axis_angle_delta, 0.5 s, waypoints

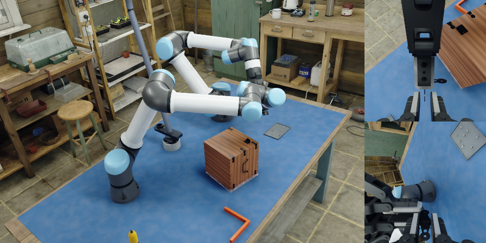R 450 211 321, -58 59 -56, 41 -39 -83, 14. L 412 247 322, 41 -38 -83, -70 -71 -2, 13. Camera 1166 -1089 1183, -59 60 -54, 75 65 -10

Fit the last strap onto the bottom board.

right position: -1.7 -4.1 -1.4; rotation: 0.24 -0.76 0.60 18.6; gripper: 1.0
left position: -1.3 3.1 5.6; rotation: 0.77 0.63 0.12 0.8; gripper: 3.2
